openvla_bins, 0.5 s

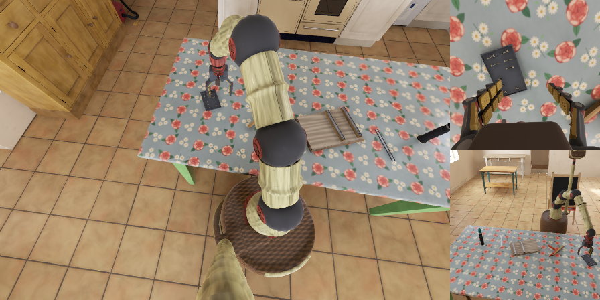R -30 -320 999, 1 41 91, 100 -2 0, 106. Base. Camera 1622, 0 -40 -92

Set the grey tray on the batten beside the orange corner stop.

82 106 152 131 109 85 204 128 128 128
